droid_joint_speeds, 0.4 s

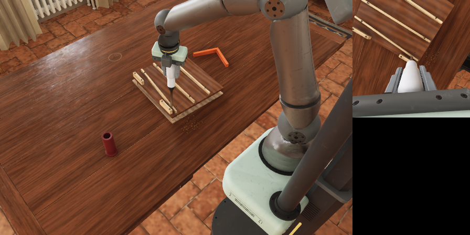R joints -26 16 -13 110 -4 52 76, 492 92 230, 6 -10 -99, -87 -50 0, 34. Torso joints 488. Base. Camera -118 625 963, 47 -43 -77, -68 -74 0

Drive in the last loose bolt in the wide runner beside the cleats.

[0.00, 0.01, 0.00, 0.02, 0.00, -0.02, 0.00, 0.78, 0.000, 0.000, 0.000, 0.000]
